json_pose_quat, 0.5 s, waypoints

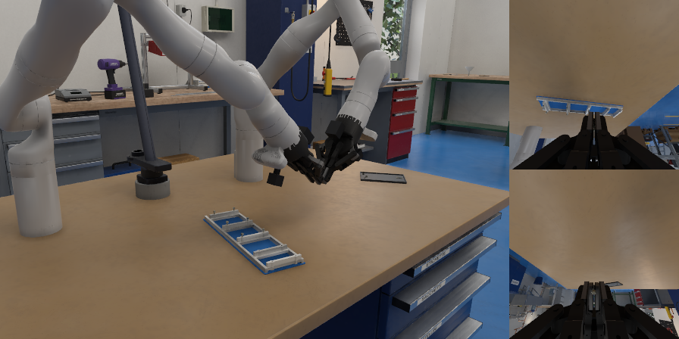R 470 169 133, 0 70 -71, -100 0 0, 14. L 470 217 128, 1 -61 -79, 100 1 0, 2. Camera 1093 -584 408, -71 65 -26, 67 74 1
{"right": {"position": [0.470, 0.169, 0.133], "rotation": [0.270, -0.654, 0.653, 0.269], "gripper": 0.014}, "left": {"position": [0.470, 0.217, 0.128], "rotation": [0.230, 0.668, 0.671, -0.227], "gripper": 0.002}}

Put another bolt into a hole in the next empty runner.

{"right": {"position": [0.470, 0.170, 0.132], "rotation": [0.268, -0.650, 0.657, 0.273], "gripper": 0.000}, "left": {"position": [0.471, 0.217, 0.128], "gripper": 0.016}}
